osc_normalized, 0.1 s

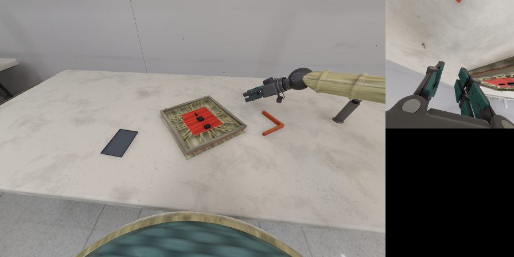R 836 -223 845, 45 62 -64, -78 62 6, 35. Base. Head 6 44. Camera 131 8 1258, 71 8 -70, 11 -99 0

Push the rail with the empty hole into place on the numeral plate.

[-0.115, 0.043, 0.018, -0.068, 0.064, -0.038, 0.37, 0.000, 0.000, 0.000, 0.000, 0.000]
